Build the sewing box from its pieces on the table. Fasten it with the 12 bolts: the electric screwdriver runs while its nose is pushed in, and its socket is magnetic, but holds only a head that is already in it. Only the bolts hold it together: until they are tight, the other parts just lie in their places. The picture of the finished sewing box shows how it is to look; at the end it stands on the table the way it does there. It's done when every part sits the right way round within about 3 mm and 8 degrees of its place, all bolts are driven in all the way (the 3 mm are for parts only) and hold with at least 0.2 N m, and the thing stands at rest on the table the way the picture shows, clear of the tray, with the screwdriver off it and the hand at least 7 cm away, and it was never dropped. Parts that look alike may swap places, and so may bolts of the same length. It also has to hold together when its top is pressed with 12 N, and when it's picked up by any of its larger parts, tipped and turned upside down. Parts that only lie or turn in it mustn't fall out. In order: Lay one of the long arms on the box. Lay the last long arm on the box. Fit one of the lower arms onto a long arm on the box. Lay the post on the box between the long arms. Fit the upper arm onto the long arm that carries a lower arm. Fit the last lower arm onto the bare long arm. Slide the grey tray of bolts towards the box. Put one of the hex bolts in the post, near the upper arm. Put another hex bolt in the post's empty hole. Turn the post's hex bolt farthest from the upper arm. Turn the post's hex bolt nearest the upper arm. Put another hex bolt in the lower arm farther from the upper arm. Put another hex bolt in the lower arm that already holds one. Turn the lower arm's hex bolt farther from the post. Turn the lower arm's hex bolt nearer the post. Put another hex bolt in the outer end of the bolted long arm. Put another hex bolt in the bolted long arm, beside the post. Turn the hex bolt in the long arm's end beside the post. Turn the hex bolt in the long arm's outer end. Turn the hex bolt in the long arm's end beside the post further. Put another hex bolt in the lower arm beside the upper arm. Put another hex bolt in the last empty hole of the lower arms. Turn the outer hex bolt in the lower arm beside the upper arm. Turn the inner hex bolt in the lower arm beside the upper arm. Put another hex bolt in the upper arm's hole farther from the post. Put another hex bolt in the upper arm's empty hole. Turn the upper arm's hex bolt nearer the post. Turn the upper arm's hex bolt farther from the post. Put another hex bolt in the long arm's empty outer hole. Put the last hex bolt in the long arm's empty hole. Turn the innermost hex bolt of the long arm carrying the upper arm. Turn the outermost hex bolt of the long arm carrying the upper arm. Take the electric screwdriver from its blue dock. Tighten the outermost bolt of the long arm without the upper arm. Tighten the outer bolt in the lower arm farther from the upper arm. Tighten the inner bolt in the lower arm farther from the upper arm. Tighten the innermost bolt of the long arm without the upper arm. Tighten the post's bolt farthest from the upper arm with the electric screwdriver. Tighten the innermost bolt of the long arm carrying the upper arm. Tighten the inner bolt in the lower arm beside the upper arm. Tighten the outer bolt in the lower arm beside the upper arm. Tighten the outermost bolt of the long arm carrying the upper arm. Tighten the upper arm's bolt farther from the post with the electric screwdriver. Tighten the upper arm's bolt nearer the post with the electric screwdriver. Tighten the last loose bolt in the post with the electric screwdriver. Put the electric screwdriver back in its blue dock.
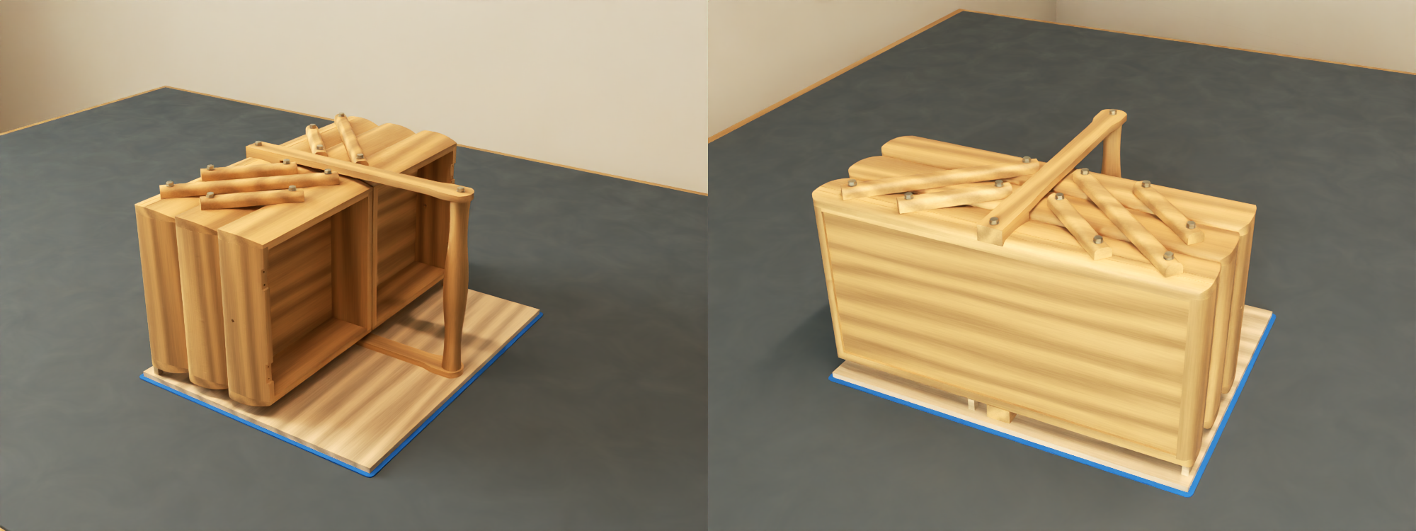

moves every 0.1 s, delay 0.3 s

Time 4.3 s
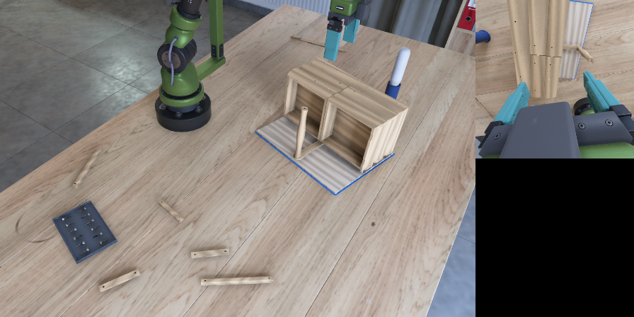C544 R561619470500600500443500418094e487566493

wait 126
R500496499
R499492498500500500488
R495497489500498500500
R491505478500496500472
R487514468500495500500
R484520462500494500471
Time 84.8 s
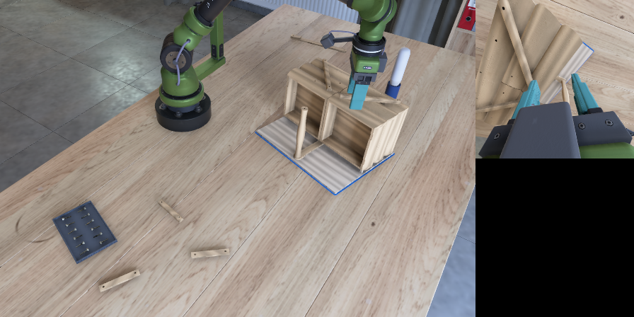C544 R569643450500600501489501401056e507578496

R464516468500497500500
R464515469500497500500e494498489
R465515470500497500500
R465515469499497500500
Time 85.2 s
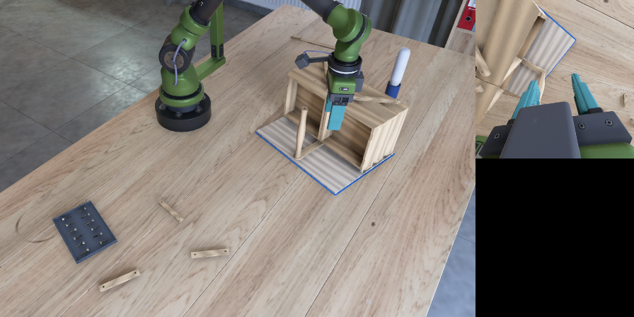C544 R554648436500600501493501400056e502574491

R466515469500497500500
R465516467500497501500
R465516467500497501500
R465515468499497500500
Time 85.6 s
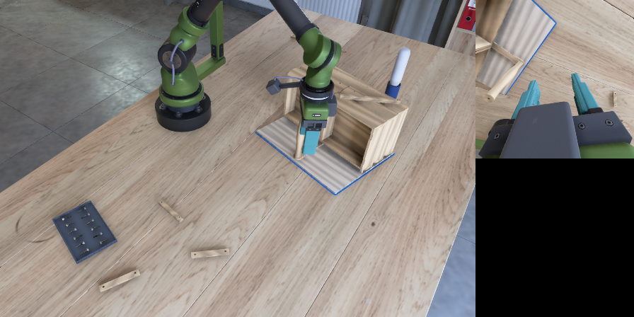C544 R539654423500600501498501400056e499574485

R466515469499497500500
R466515469500497500500e499509478
R466515469500497500500
R466515469500497500500
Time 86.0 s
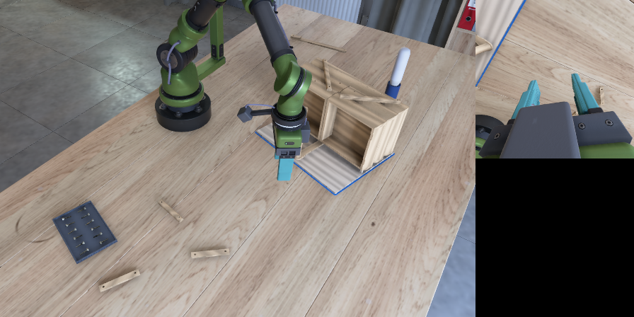C544 R524661409500600501503501400056e497575476

R466516469499497500500
R466516469499497500500
R465516469500497500500
R465516468500497500500
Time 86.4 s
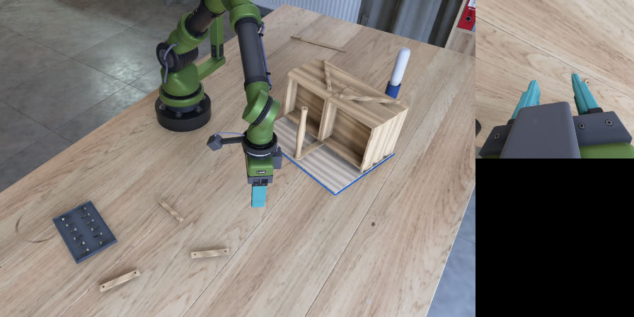C544 R509668396500600501507501400056e496580466

R469515471e491518474
R474513476499498500500
R482512484
R491511492
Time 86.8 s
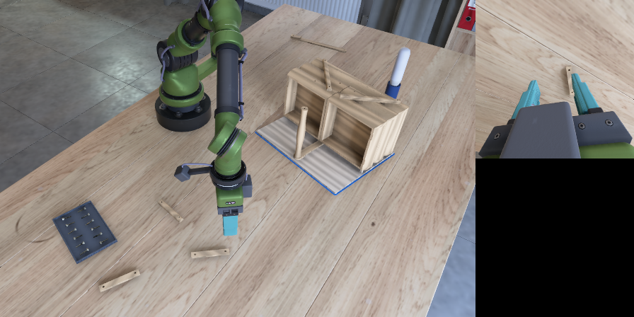C544 R494675382500600501512501401056e492586453

R498508498
R500503500
hold
hold
